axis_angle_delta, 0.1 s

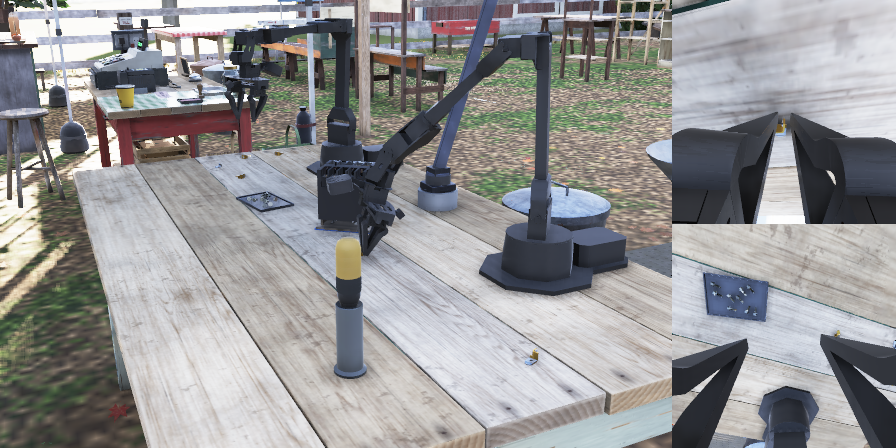R 387 -350 211, 4 0 -100, 35 -94 1, 66. L 324 254 21, 28 -7 -96, 22 98 0, 11. Camera 897 1484 525, -36 -88 -31, -92 39 -2

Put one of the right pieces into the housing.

right position: 0.0 0.0 0.0; rotation: 0.05 0.49 -0.87 0.1
left position: 0.1 -0.1 -0.3
